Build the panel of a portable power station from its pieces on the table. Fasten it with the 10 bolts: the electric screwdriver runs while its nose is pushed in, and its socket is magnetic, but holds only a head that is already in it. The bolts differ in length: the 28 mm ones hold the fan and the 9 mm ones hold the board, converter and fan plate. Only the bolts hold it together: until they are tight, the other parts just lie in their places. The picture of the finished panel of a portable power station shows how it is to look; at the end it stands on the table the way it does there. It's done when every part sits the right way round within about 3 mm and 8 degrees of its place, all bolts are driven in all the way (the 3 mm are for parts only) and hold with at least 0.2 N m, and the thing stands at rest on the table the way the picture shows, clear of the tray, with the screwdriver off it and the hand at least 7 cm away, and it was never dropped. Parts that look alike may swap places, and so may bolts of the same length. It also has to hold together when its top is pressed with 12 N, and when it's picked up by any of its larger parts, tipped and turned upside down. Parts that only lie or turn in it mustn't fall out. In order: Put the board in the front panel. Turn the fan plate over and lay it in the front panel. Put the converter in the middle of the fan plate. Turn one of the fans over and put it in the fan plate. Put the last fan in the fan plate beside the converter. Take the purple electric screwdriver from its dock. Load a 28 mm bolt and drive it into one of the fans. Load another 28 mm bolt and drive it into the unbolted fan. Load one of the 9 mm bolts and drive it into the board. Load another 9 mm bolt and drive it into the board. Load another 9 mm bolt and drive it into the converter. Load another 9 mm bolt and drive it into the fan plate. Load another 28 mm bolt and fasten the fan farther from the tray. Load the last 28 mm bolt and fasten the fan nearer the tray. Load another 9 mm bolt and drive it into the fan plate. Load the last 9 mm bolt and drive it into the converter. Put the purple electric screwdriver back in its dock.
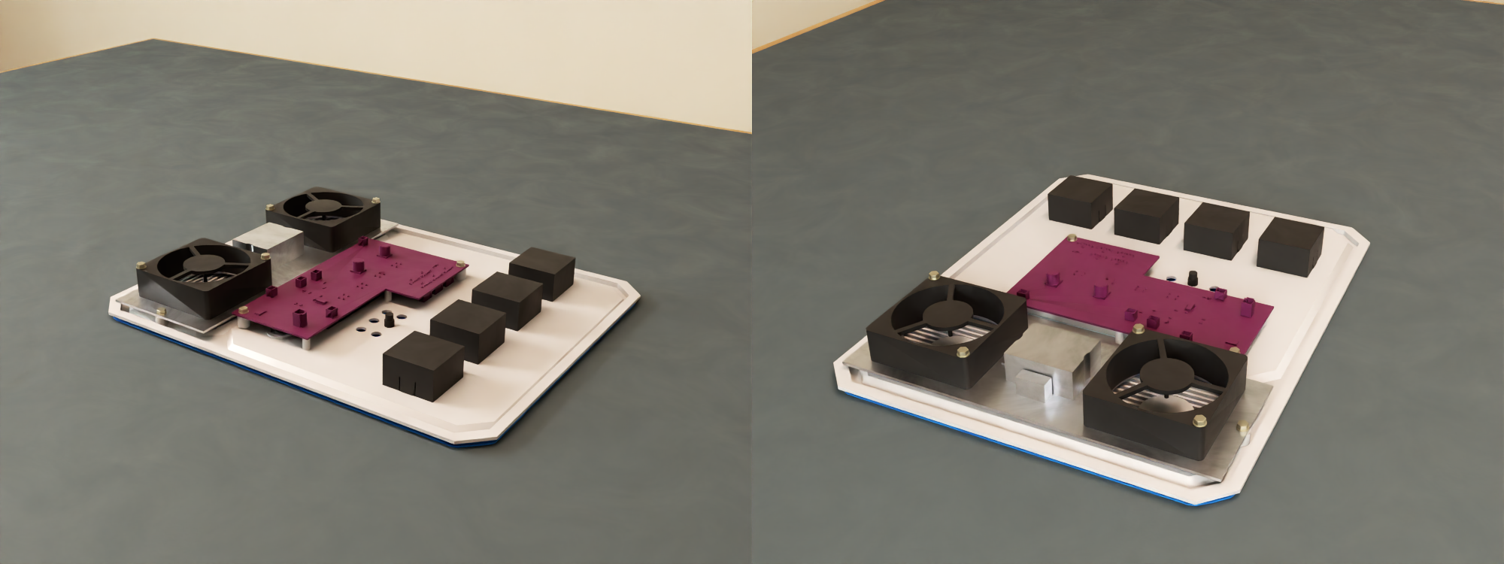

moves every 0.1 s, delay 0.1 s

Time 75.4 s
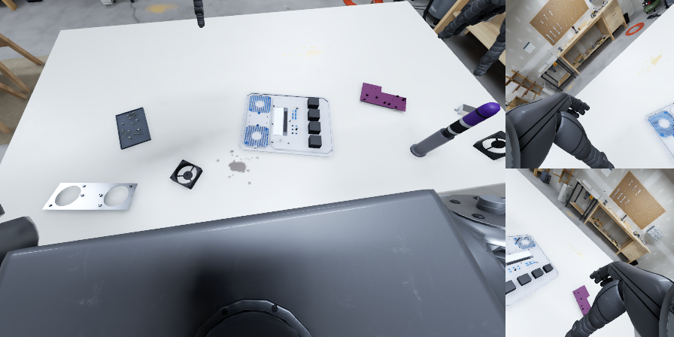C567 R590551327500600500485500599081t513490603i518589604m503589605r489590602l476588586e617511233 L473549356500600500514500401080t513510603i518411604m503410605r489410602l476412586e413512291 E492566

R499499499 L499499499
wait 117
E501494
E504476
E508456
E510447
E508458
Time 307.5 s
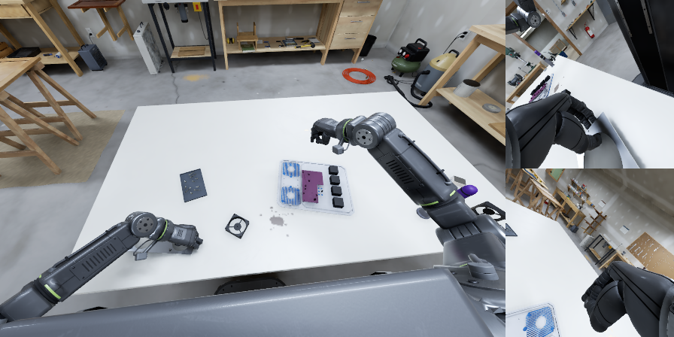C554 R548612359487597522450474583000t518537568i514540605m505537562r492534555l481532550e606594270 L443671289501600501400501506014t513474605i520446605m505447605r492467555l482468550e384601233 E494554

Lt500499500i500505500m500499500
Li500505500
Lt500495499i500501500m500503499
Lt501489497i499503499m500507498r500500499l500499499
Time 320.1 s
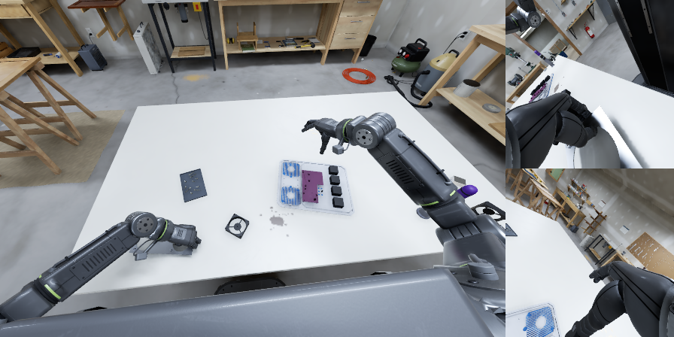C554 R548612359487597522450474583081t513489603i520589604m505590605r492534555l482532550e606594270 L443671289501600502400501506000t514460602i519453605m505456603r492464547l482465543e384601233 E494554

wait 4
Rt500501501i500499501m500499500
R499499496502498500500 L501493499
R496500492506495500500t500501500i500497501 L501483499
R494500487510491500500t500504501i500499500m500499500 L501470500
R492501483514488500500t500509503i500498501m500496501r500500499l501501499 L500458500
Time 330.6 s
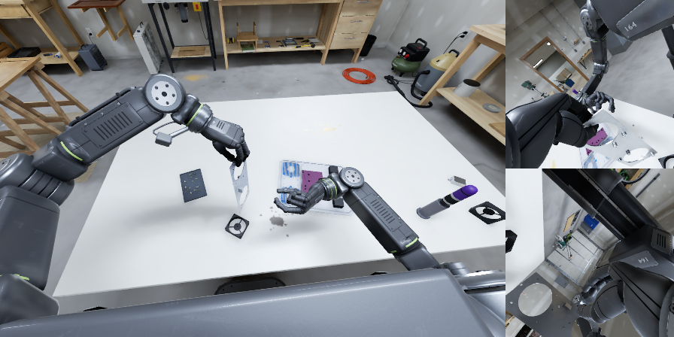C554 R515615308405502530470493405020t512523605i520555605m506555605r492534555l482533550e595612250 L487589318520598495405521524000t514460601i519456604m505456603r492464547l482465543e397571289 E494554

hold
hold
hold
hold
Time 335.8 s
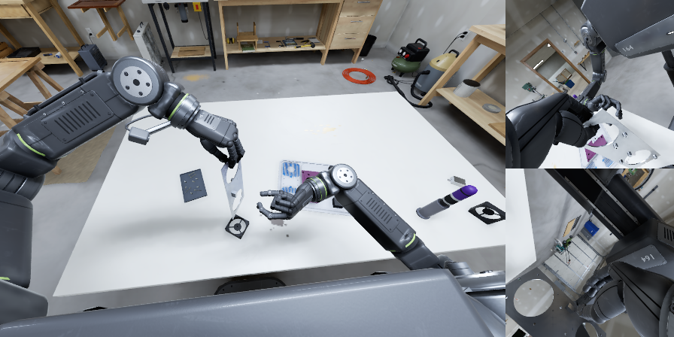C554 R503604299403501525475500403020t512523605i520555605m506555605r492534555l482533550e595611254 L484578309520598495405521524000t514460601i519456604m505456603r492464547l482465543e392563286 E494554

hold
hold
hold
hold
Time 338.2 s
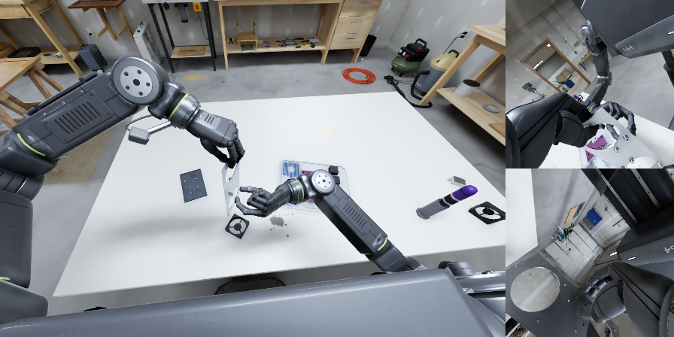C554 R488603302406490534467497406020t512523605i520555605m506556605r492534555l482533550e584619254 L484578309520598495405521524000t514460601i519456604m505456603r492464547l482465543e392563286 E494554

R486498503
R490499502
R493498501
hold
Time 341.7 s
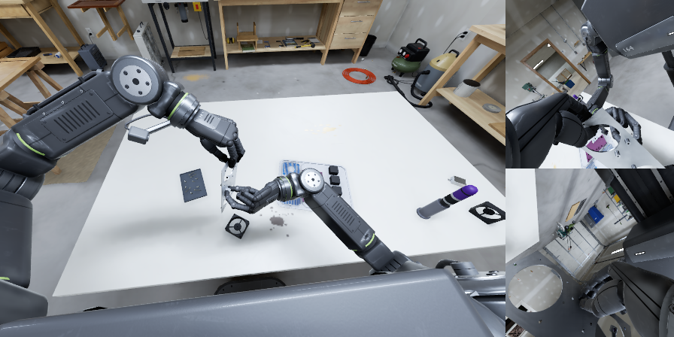C554 R483602304407490535465496406003t513532604i520548605m506548605r492534549l482533544e580620257 L484578309520598495405521524000t514461601i519455604m505455603r492464547l482465543e392562286 E494554

Rl500501499 Lt499519503i501487501m500486502r500501507l501502506
Rr500501499 Lr500500504
Lm500497500r500499503
Rr500501499l500501499 Lr500500501l500500501
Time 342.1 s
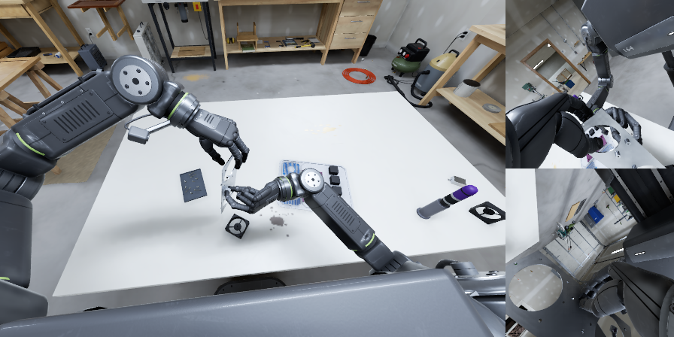C554 R483602304407490535465496406003t513532604i520548605m506548605r492535547l482534543e580620257 L484578309520598495405521524027t513480605i520441605m505440605r492466554l483467549e392562286 E494554

Rr500501499
hold
hold
hold
hold
Rt501515494
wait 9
L500499499
L499492499
L497483499
L494470500e498481501
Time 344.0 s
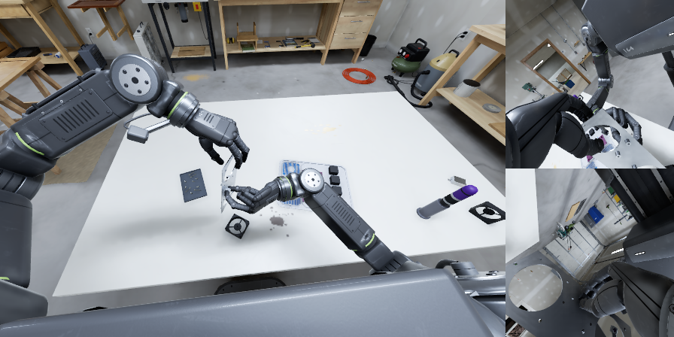C554 R483602304407490535465496406003t513532604i520548605m506548605r492536546l482535542e580620257 L484577309520598495405521524028t513481605i520440605m505440605r492466555l483467550e392562286 E494554

L489460502500498500500e495470498
Re500500501 L480463507500493499500
L471474512500486499500e478479479
R506501496e505502498 L464494516501480498500
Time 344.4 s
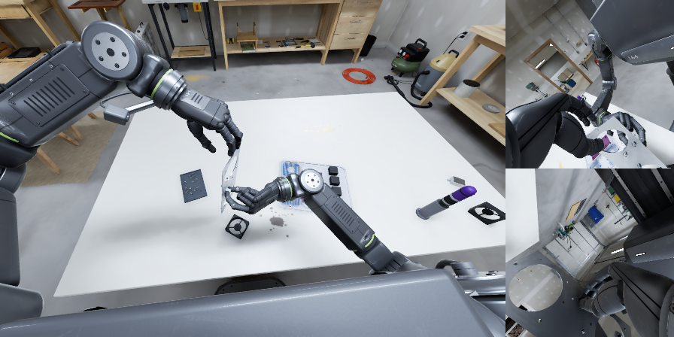C554 R483603304407489535465496406003t513532604i520548605m506548605r492536546l482535542e579620257 L480567310520598496404521521028t513481605i520440605m505440605r492466555l483467550e391556286 E494554

R513501495499501499500 L462509519501476498500
R523505495496502497500 L462521519502475498500
R531508499493505495500 L464526520502475498500
R532512505489507493500 L464528520501475498500
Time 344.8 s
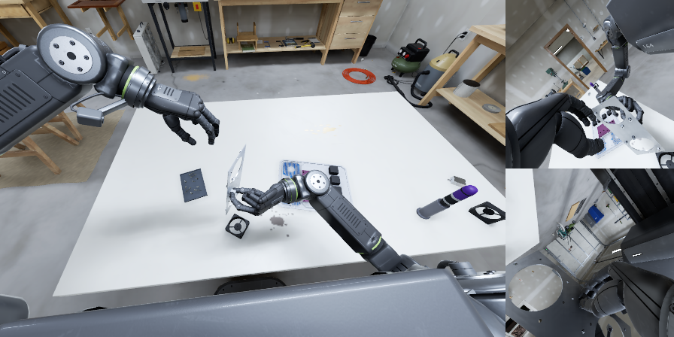C554 R487603303407492536464495407003t513532604i520548605m506548605r492536546l482535542e583619255 L469569317523597502403523497028t513481605i520440605m505440605r492466555l483467550e382555276 E494554

R529515511486509491500 L464529519501475498500
R524516517483511490500 L463528519501474498500
R520517519482512489500 L463528519502474498500
R518517521482512489500 L464528519502474498500
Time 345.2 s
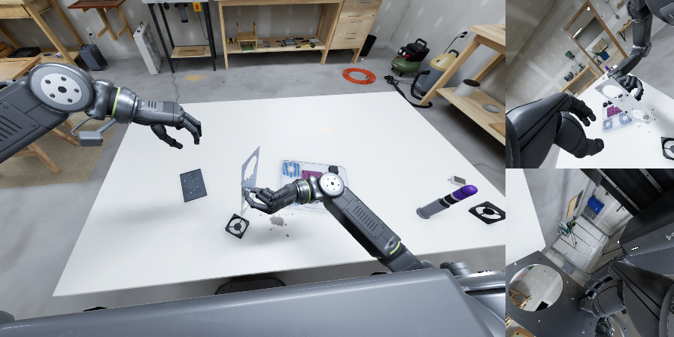C554 R495608307411507545454485412003t513532604i520548605m506548605r492536546l482535542e590616252 L458578324524597509408526472028t513481605i520440605m505440605r492466555l483467550e375558265 E494554

R518517521482512489500i498491497 L464528519502475498500
R518517521482512488500e517485508 L464528519502475498500
R518517522481512488500 L464528519502475499500
R518517522481512488500 L464528519502475499500
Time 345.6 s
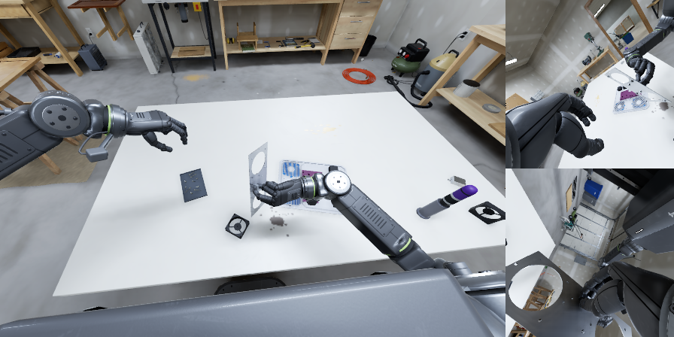C554 R501614314419527552442475423003t513532604i520548606m506548605r492536546l482535542e594612252 L447586330523596517419529449028t513481605i520440605m505440605r492466555l483467550e371559256 E494554

R518516522481513488500 L465528519502474498500
R519516522482513488500m499494497 L464528519502474498500
R519516522482513488500 L464528519502474498500
R519516523482512488500 L465528519501475498500
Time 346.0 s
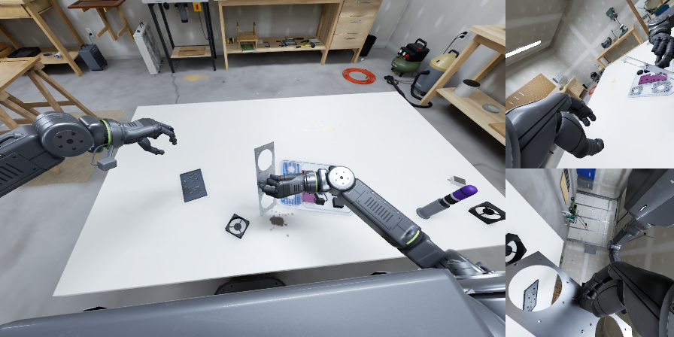C554 R507620321431547555429469437003t513532604i520548606m505548605r492536546l482535542e599608256 L435595337520595524437531429028t513481605i520440605m505440605r492466555l483467550e369560250 E494554

R518516523482512488500 L466528519501476498500
R517517523482512489500 L469525517501478498500
R517517523482512489500 L473521515502481499500
R517517523482512488500 L479516511502485499500
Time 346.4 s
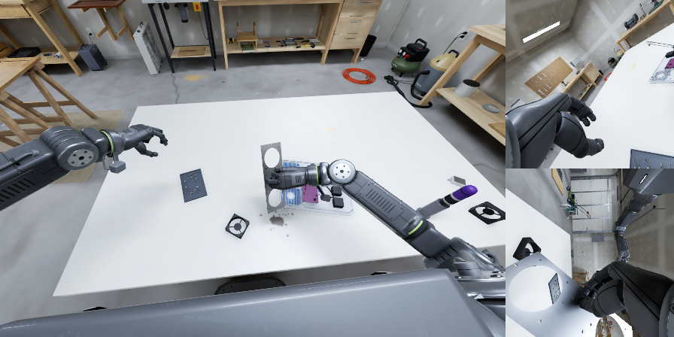C554 R513626329444565551418468453003t513532604i520548606m505548605r492536546l482535542e602604261 L425604343515594529457533416028t513481605i520440605m505440605r492466555l483467550e369562247 E494554

R517517522481512488500 L485512508501488500500
R517517523481513488500 L491507505501492500500
R517517523481513488500
R517517524482513488500
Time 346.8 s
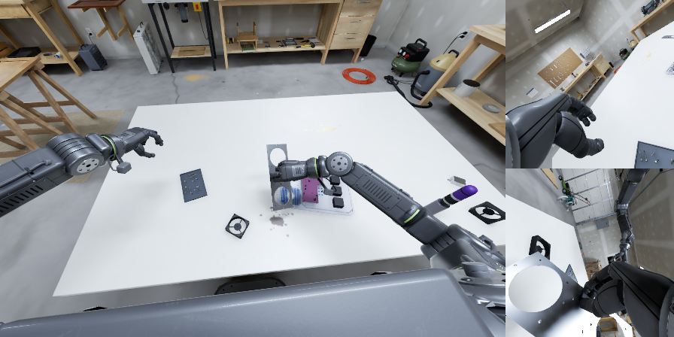C554 R518632335460581543409470470003t512532604i520548606m505548605r492536546l482535542e602601267 L420608346512594532468534412028t513481605i520440605m505440605r492466555l483467550e369564247 E494554

R517516524482512488500
R517516524482512488500
R517517524482512488500
R517518524482512488500
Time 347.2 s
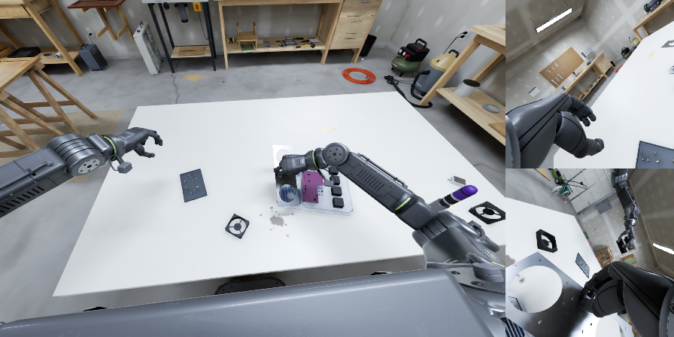C554 R524638343475592530403478487003t512532604i520547606m505548605r492536546l482535542e599599273 L419608346512594532469534411028t513481605i520440605m505440605r492466555l483467550e369564247 E494554

R518518524482512488500
R517521524482512488500
R517525524482512488500
R514533520484510489500
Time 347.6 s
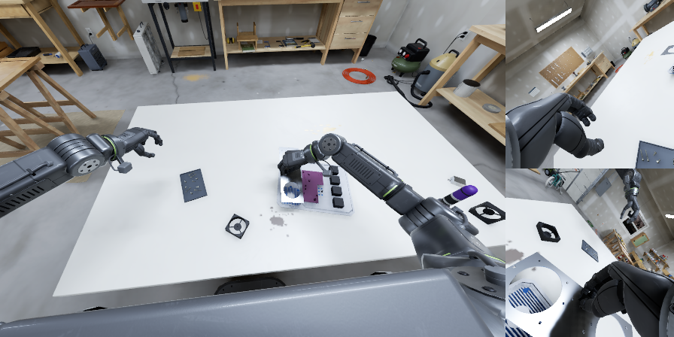C554 R529645350489599513401489503003t512532604i520547606m505548605r492536546l482535542e594598281 L419608346512594532469534411028t513481605i520440605m505440605r492466555l483467550e369564247 E494554

R511539516488508492500
R507539509493505494500
R504534504
R502526501
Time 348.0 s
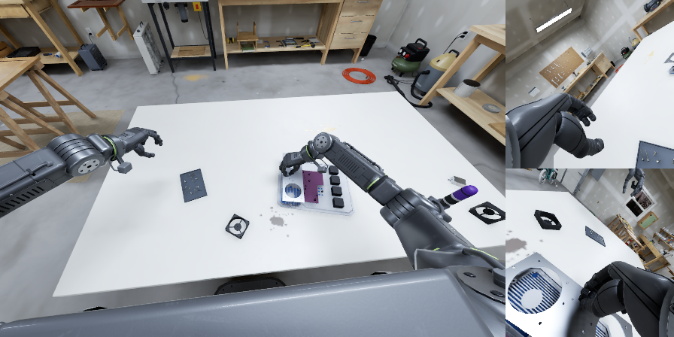C554 R533656354498600500401498512003t512532604i520547606m505548605r492536546l482535542e587599287 L419608346512594532469534411028t513481605i520440605m505440605r492466555l483467550e370564247 E494554

R501519499
R501512499
hold
Ri498491496
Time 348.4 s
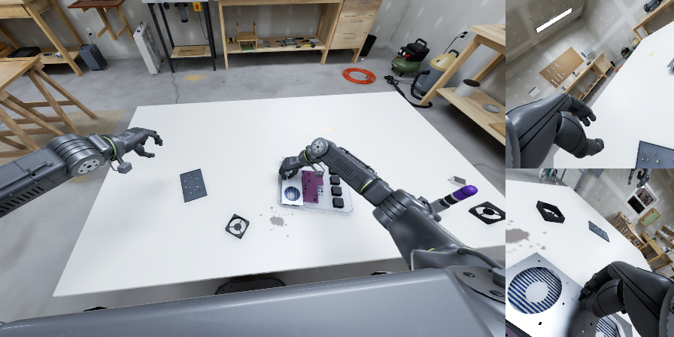C554 R533663355499600499401500512003t512532604i520547606m505548605r492536546l482535542e584601288 L419608346512594532469534411028t513481605i520440605m505440605r492466555l483467550e369564247 E494554

hold
hold
Rt501515495i499492497
hold
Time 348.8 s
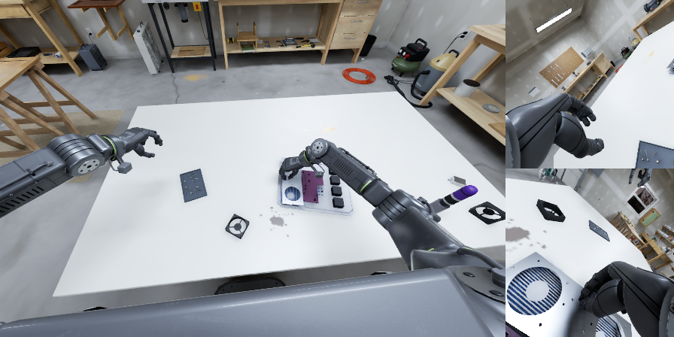C554 R534663355500600500401500512003t512532604i519547605m505548605r492536546l482535542e583602288 L419608346512594532469534411028t513481605i520440605m505440605r492466555l483467550e369564247 E494554

hold
hold
hold
Rt502516494
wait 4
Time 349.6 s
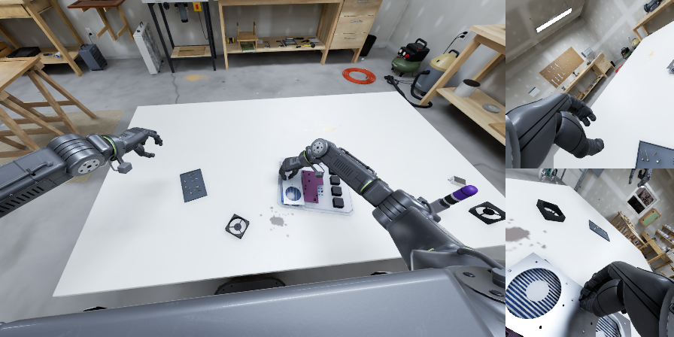C554 R534663355500600500401500512003t511532605i520547605m505548605r492536546l482535542e583602288 L419608346512594532469534411028t513481605i520440605m505440605r492466555l483467550e369564247 E494554

Rt503516494
hold
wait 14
Rm500494498
hold
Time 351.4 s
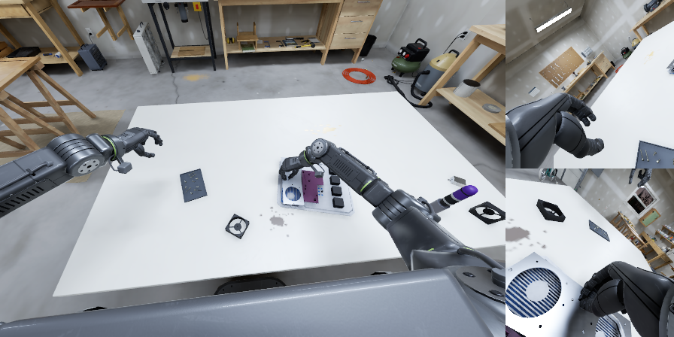C554 R534663355500600500401500512003t512532605i520547605m505548605r492536546l482535542e583602288 L419608346512594532469534411028t513481605i520440605m505440605r492466555l483467550e369564247 E494554

Rt503516494
hold
Rm499494497
hold
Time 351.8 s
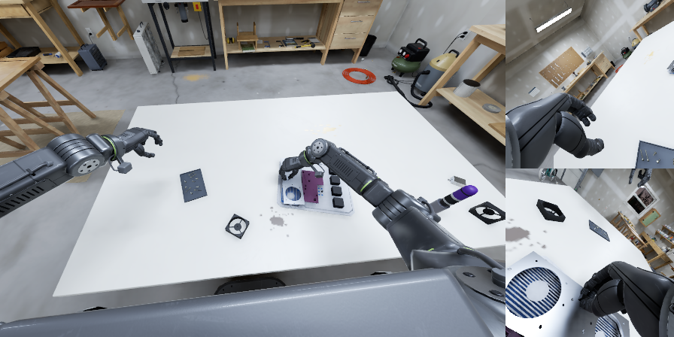C554 R534663355500600500401500512003t512532605i520547605m506548605r492536546l482535542e583602288 L419608346512594532469534411028t513481605i520440605m505440605r492466555l483467550e369564247 E494554

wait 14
Rt503516494
hold
hold
hold
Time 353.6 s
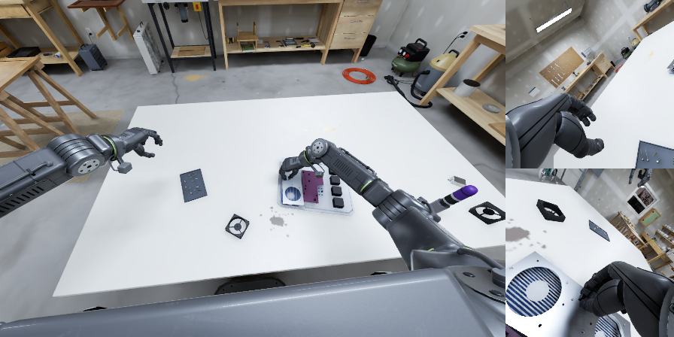C554 R534663355500600500401500512003t512532605i520547605m505548605r492536546l482535542e583602288 L419608346512594532469534411028t513481605i520440605m505440605r492466555l483467550e369564247 E494554

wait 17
Ri498492497
hold
hold
hold
hold
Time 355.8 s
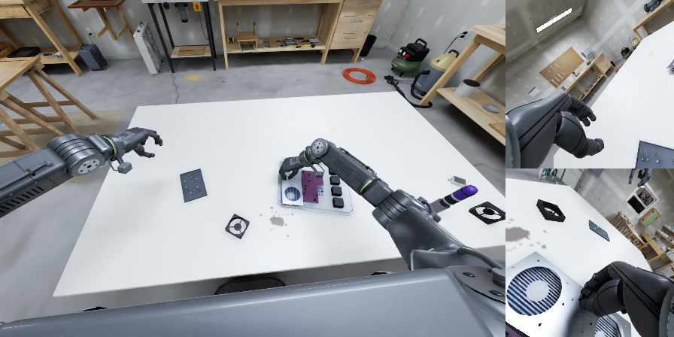C554 R534663355500600500401500512003t512532605i520547605m505548605r492536546l482535542e583602288 L419608346512594532469534411028t513481605i520440605m505440605r492466555l483467550e369564247 E494554

R500500500499502499500e500497504
R500501501498504497500
R500502502498506495500
R500502502498506495500
R499503501498505496500
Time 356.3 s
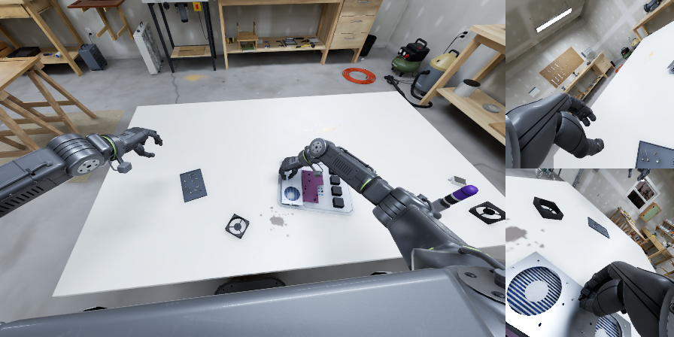C554 R534663355503600498401503516003t512532605i520547605m505548605r492536546l482535542e583601289 L419608346512594532469534411028t513481605i520440605m505440605r492466555l483467550e369564247 E494554

R500504500499504497500
R500505499
R500506499
R500505499
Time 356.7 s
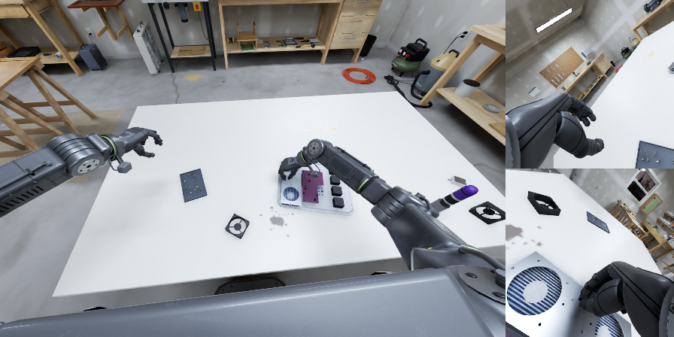C554 R534665355506600496402506520003t512532605i520547605m505548605r492536546l482535542e583601289 L419608346512594532469534411028t513481605i520440605m505440605r492466555l483467550e369564247 E494554

hold
hold
hold
hold
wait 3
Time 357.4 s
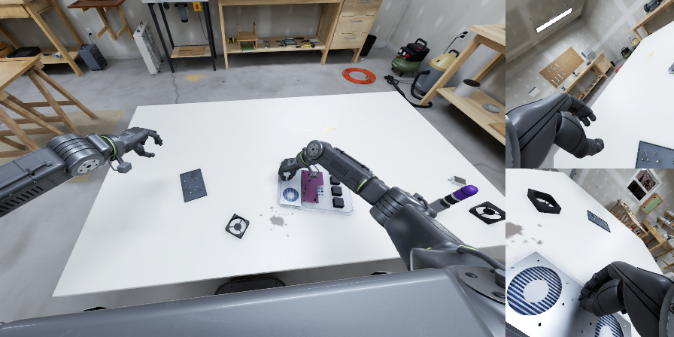C554 R533666356506600496402506521003t512532605i520547605m505548605r492536546l482535542e582601289 L419608346512594532469534411028t513481605i520440605m505440605r492466555l483467550e369564247 E494554

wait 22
Rt502516494
hold
hold
hold
hold
R501500499500499500500
R501501499500498500500
R501502499
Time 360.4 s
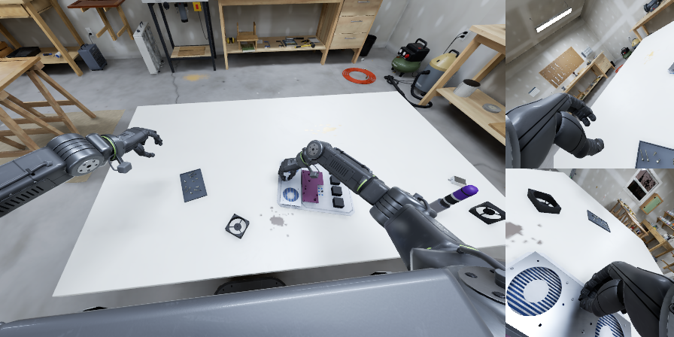C554 R533666356506600496402506520003t512532605i520547605m505548605r492536546l482535542e582601289 L419608346512594532469534411028t513481605i520440605m505440605r492466555l483467550e369564247 E494554

hold
R500502499
hold
R500502499
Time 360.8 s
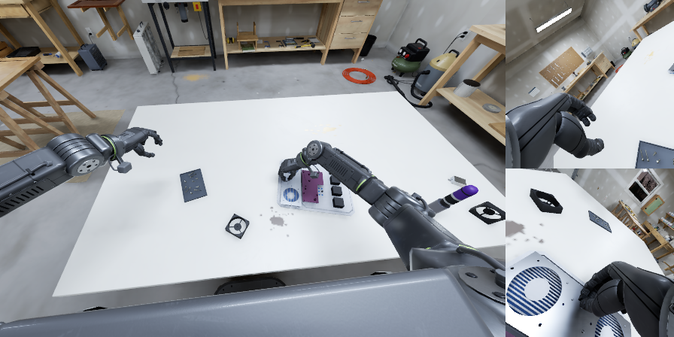C554 R534667355506600496402506519003t512532605i520547605m505548605r492536546l482535542e581601289 L419608346512594532469534411028t513481605i520440605m505440605r492466555l483467550e369564247 E494554

hold
R501501499
hold
R501499499
hold
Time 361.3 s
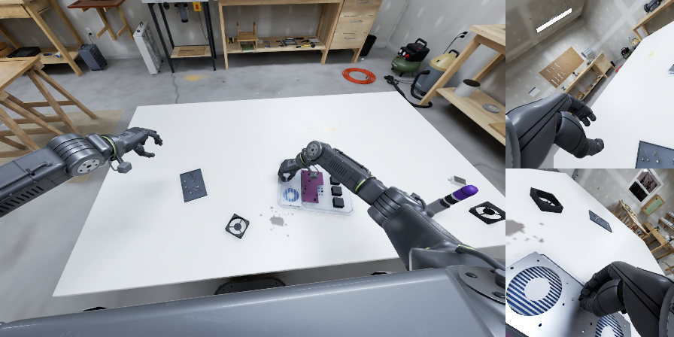C554 R533668356506600496402506519003t512532605i520547605m505548605r492536546l482535542e581601290 L419608346512594532469534411028t513481605i520440605m505440605r492466555l483467550e370564247 E494554

hold
hold
hold
hold
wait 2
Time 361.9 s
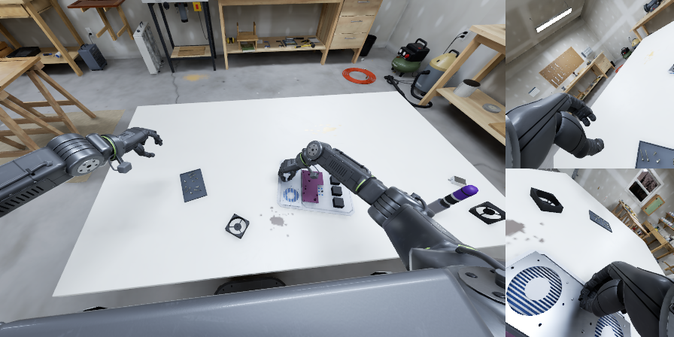C554 R534668356506600496402506519003t512532605i520547605m505548605r492536546l482535542e581601289 L419608346512594532469534411028t513481605i520440605m505440605r492466555l483467550e369564247 E494554

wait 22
Rt503516494
hold
hold
hold
Rt501509497i499496498m500497499
Rt499500500i500499500m500499500
Rt500499500i500501500m500501500
Rt500499500i500502500m500502500
Rt500498500i500503500m500503500
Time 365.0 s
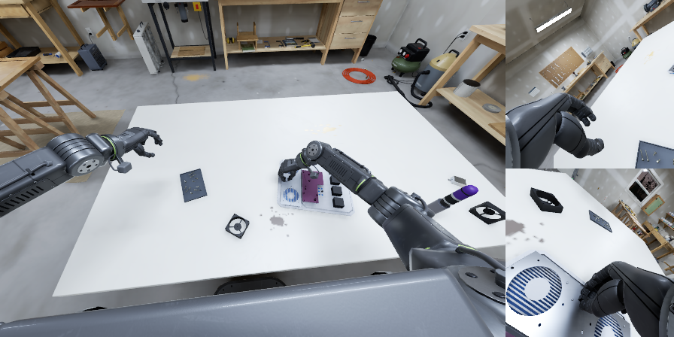C554 R534667356506600496402506519005t512531605i520547605m505548605r492536546l482535542e581601289 L419608346512594532469534411028t513481605i520440605m505440605r492466555l483467550e369564247 E494554

Rt500497500i500504500m500504500
Rt500496500m500502500r500499502l500499502
Rt501497500r500499504l500498504
Rr500500505l500498505
